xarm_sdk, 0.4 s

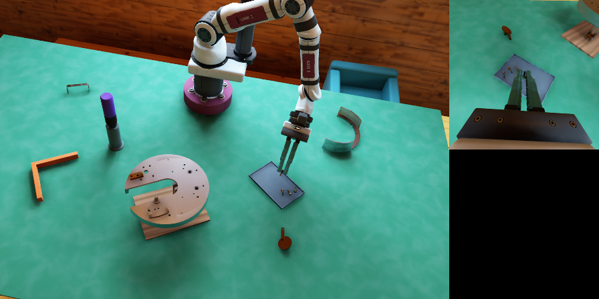R 298 287 55, 77 -15 -61, -20 -98 -1, 8. Camera 1067 175 1042, -63 -6 -77, -18 98 7
arm.set_servo_cartesian([297.5, 286.5, 55.0, -179.2, -52.2, -12.2])
arm.set_gripper_position(80)

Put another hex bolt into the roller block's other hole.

arm.set_servo_cartesian([319.2, 226.9, 92.7, -178.1, -41.1, -23.8])
arm.set_gripper_position(1)
